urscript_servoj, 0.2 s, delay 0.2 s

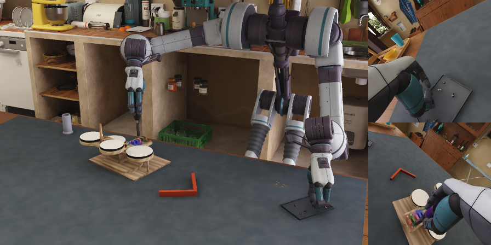R joints 44 73 -10 119 72 -67 12, 633 -409 961, -1 1 -100, 94 35 0, 25, tips 22 36 153, 33 79 154, 8 83 154. L joints 46 13 0 108 -4 -90 28, 753 330 789, 4 -2 -100, -88 -47 -3, 0, tips 24 -45 133, 27 -72 135, 8 -54 93. Torso joints 421. Base. Camera 2017 472 1547, -84 -41 -37, -44 90 0
servoj([0.7636, 1.2757, -0.1693, 2.0798, 1.2573, -1.1675, 0.2041]) # right
rq_move(202) # right
set_thumb([0.022, 0.036, 0.153]) # right
set_index([0.033, 0.079, 0.154]) # right
set_middle([0.008, 0.083, 0.154]) # right
servoj([0.7978, 0.2200, 0.0069, 1.8763, -0.0643, -1.5630, 0.4814]) # left
rq_move(255) # left
set_thumb([0.024, -0.045, 0.133]) # left
set_index([0.027, -0.072, 0.135]) # left
set_middle([0.008, -0.054, 0.093]) # left
set_torso([0.421])
set_base([0.000, 0.000, 0.0000])

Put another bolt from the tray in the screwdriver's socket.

servoj([0.8036, 1.2771, -0.1687, 2.0800, 1.2781, -1.2000, 0.2121]) # right
rq_move(235) # right
set_thumb([0.022, 0.060, 0.145]) # right
set_index([0.032, 0.072, 0.152]) # right
set_middle([0.009, 0.065, 0.147]) # right
set_index([0.027, -0.071, 0.135]) # left
set_middle([0.009, -0.055, 0.093]) # left
set_base([0.000, 0.000, 0.0002])
